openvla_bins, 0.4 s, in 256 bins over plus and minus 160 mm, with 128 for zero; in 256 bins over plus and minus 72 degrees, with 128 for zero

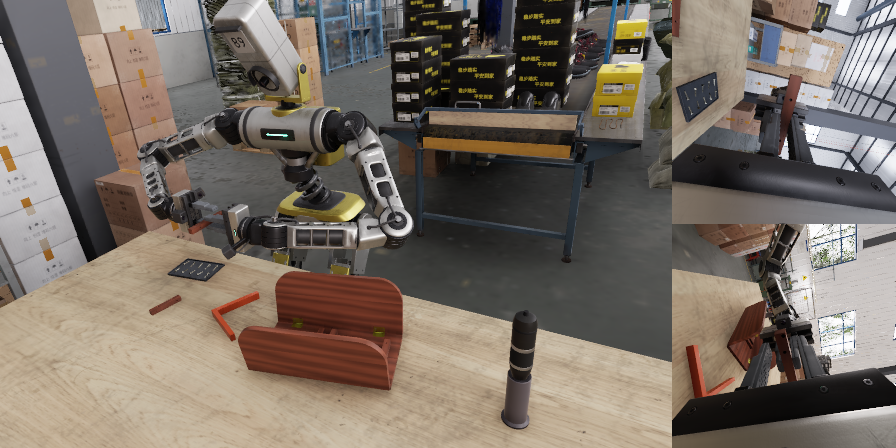R -324 -20 1206, 86 15 -49, -10 -90 -43, 36. L -323 -5 1174, -86 -15 50, -10 -90 -43, 12. Base. Camera 1462, -10 -90 -43

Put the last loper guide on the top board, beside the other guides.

97 123 147 130 126 131 84 128 128 128 128 128 128 1 128 128 128
